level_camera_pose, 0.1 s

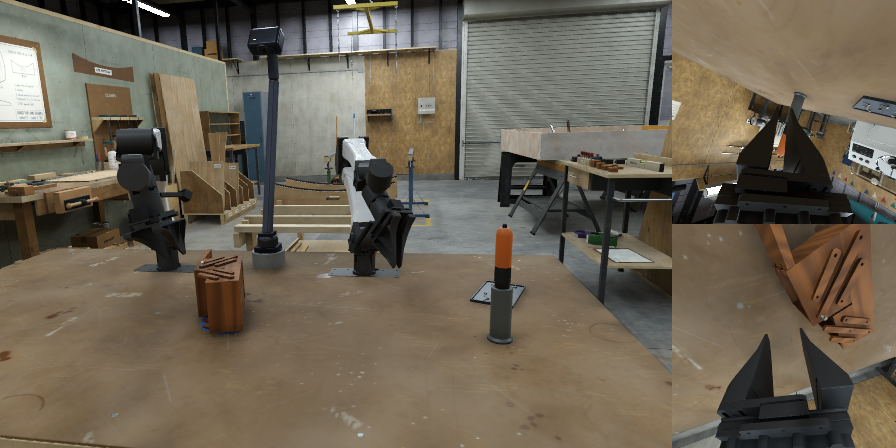R -367 268 1010, 22 97 -9, 96 -23 -17, 40. L 124 317 1028, 31 60 -73, 85 18 50, 14. Camera 419, -1 21 98, 100 3 0
R408567502522597491596477483040 L531579507531560427585518550014

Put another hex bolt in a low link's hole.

L543582509546566440570514570014
